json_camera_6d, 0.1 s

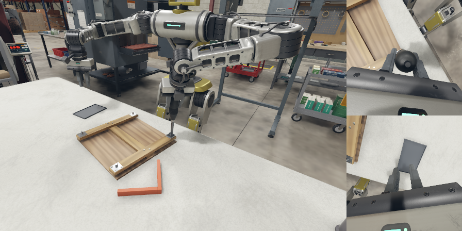R -434 -154 882, -4 88 48, -100 -3 -2, 24. L 2 -44 707, -13 57 81, 98 -3 18, 36. Base. Camera 481, 4 -87 -48
{"right": {"position": [-0.434, -0.154, 0.882], "rotation": [0.001, 0.481, -0.876, -0.999, -0.034, -0.019], "gripper": 0.024}, "left": {"position": [0.002, -0.044, 0.707], "rotation": [-0.127, -0.821, 0.557, 0.983, -0.030, 0.180], "gripper": 0.036}, "base": [0.000, 0.000, 0.000]}

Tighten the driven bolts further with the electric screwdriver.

{"right": {"position": [-0.434, -0.153, 0.881], "rotation": [0.001, 0.483, -0.876, -0.999, -0.034, -0.020], "gripper": 0.024}, "left": {"position": [0.006, -0.034, 0.711], "rotation": [-0.140, -0.806, 0.575, 0.984, -0.050, 0.169], "gripper": 0.025}, "base": [0.000, 0.000, 0.000]}
